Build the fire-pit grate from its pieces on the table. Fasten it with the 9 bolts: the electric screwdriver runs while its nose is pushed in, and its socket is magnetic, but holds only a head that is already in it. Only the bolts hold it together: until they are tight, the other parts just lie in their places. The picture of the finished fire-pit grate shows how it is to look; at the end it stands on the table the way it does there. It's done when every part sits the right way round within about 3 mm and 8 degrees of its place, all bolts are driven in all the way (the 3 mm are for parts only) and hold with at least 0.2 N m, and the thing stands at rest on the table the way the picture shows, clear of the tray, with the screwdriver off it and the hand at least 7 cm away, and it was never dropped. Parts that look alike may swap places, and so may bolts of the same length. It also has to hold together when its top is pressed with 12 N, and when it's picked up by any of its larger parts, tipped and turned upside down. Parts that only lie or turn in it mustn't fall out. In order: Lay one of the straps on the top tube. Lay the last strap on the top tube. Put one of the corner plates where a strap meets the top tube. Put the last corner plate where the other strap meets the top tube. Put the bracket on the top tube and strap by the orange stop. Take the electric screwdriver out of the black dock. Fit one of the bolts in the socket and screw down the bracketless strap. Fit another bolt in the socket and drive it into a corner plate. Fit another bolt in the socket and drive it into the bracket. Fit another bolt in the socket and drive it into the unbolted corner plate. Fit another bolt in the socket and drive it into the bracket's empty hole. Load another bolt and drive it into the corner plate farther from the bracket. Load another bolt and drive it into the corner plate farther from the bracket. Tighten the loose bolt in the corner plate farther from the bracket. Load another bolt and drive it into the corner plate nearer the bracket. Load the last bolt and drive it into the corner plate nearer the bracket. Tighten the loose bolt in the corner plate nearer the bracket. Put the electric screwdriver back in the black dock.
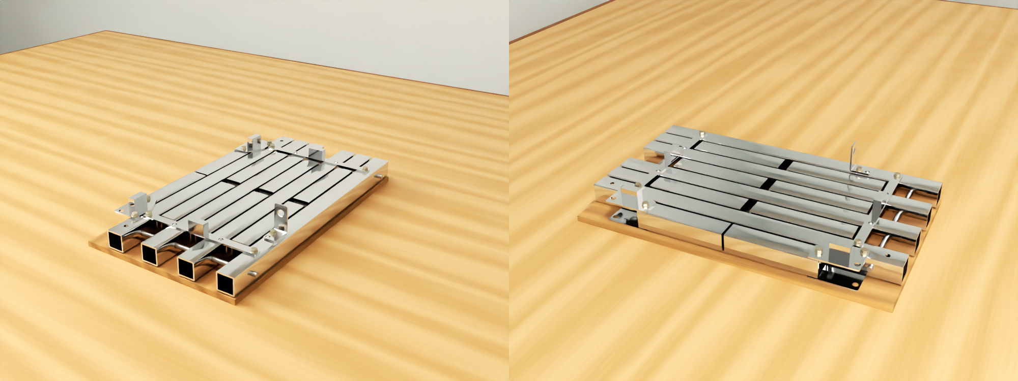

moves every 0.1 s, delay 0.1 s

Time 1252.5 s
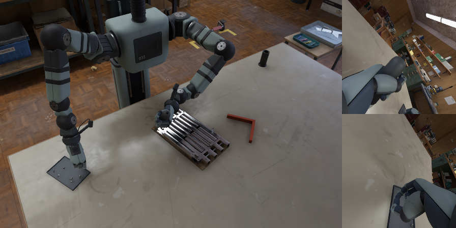C545 R419733405485598511551518416000t515533590i516543591m505537554r491536548e411618450 L487696423417475450462459583000t531445586i517472562m505473561r493476557e562665505

R524499517505470502500 L500526467524492517500
R524500517505470501500 L500528467524492517500i502491482
R522501518504469501500 L500530468523492517500
R521501518503469500500 L499530470521493515500
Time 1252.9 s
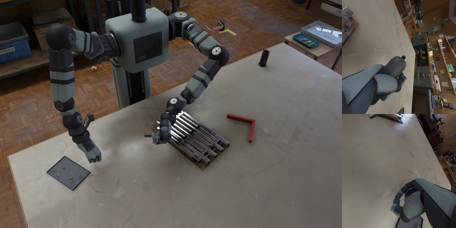C545 R429733412477597509582524447000t515533590i516543591m505537554r491536548e416618449 L487708408430474433470426560000t531445586i517472562m505473561r493476557e556671501

R520501518503470499500 L497530474517495512500
R520500517503470498500 L493526483513496508500i501491483
R520499517502469497500 L489520494509497505500
R520499517502469496500 L487513503505498503500
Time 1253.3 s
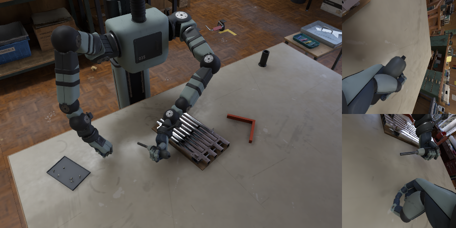C545 R438734420478597501597522494000t515533590i516543591m505537554r491536548e421619448 L484720400438479425479412542000t531445586i516472562m505473561r493476557e547678498

R521499518502470495500 L488508508r499489485
R521499518501470494500 L492503508
R522499519501470493500 L496500505
R522500519501471493500
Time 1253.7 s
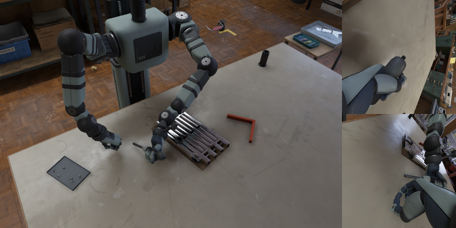C545 R448734427487599495592514537000t515533590i516543591m505537554r491536548e426621446 L481722402438479424479412542000t531445586i516472562m505473561r493476557e546680498

R522501519501474492500
R522501518501476492500 Lt497491495
R521502517501479493500
R518504516501483494500
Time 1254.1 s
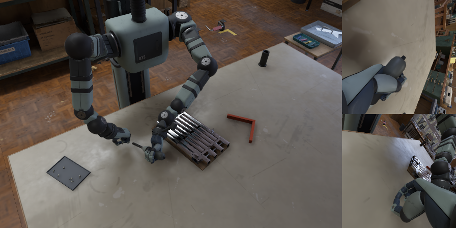C545 R456735433498600494577505563000t515533590i516543591m505537554r491536548e432623444 L481722402438479424479412542000t531446586i516472562m505473561r493476557e546680497

R516506515501486494500i500496497
R511508511500490496500
R505510506
R501508502
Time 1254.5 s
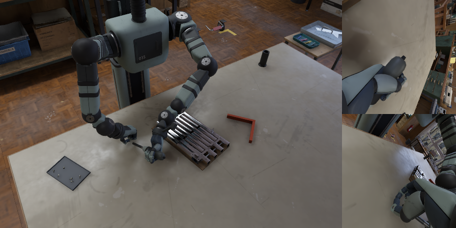C545 R461738437505600495567500574000t515533590i516543591m505537554r491536548e436627442 L481722402438479424479412542000t531446586i516472562m505473561r493476557e546680497

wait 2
R500499502500500500500
hold
Lt497491493
hold
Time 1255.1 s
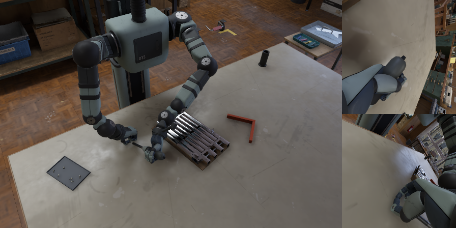C545 R461739437505600495567500574000t515533590i516543591m505537554r491536548e436628442 L481722402438479424479412542000t530445585i516472562m505473561r493476557e546680497

hold
Lt497491494
hold
Rt500504499
Lr498489485
hold
Lt498492495
Lr499489485
hold
hold
Li502492482
hold
hold
hold
Lr500489485
hold
hold
hold
hold
hold
hold
Lr499489485
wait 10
